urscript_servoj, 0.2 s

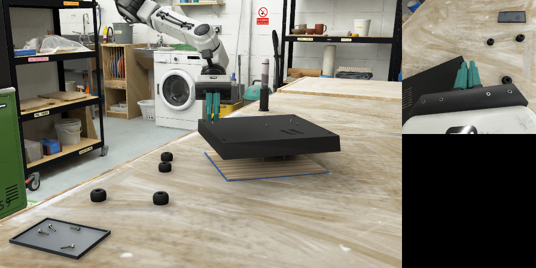R joints -102 65 119 113 73 43 71, 677 117 155, 35 -73 -58, -90 -44 0, 6. Torso joints 568. Base. Camera 1128 -801 375, -45 85 -26, 88 47 0
servoj([-1.7847, 1.1358, 2.0819, 1.9772, 1.2761, 0.7571, 1.2369])
rq_move(238)
set_torso([0.568])
set_base([0.000, 0.000, 0.0000])

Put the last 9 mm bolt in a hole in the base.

servoj([-1.8884, 1.0854, 2.0177, 1.9053, 1.2029, 0.7372, 1.2588])
rq_move(255)
set_torso([0.567])
